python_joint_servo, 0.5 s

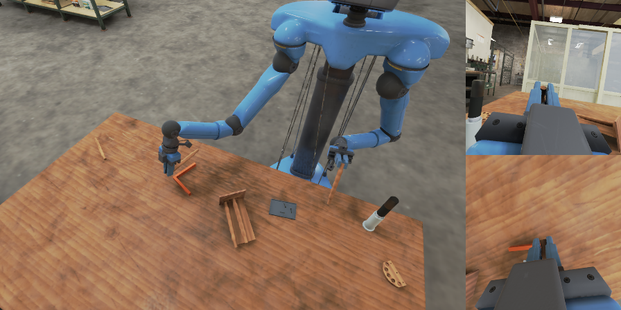R joints 33 42 78 4 -102 -13, 620 -544 855, 30 -9 -95, -32 -95 -1, 14. L joints -45 -35 137 -110 -51 93, 374 134 991, 91 9 41, 11 -99 -3, 13. Torso joints 527. Base. Camera 1079 2 1724, -59 -28 -76, -43 90 -1
right.servo_j([0.575, 0.729, 1.353, 0.078, -1.781, -0.220])
right.gripper.move(0.014)
left.servo_j([-0.793, -0.611, 2.384, -1.921, -0.884, 1.623])
left.gripper.move(0.013)
torso.move(0.527)
base.move(0.000, 0.000, 0.000)

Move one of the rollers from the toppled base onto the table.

right.servo_j([0.756, 0.722, 1.248, 0.109, -1.602, -0.279])
right.gripper.move(0.000)
left.servo_j([-0.792, -0.611, 2.384, -1.922, -0.883, 1.625])
left.gripper.move(0.000)
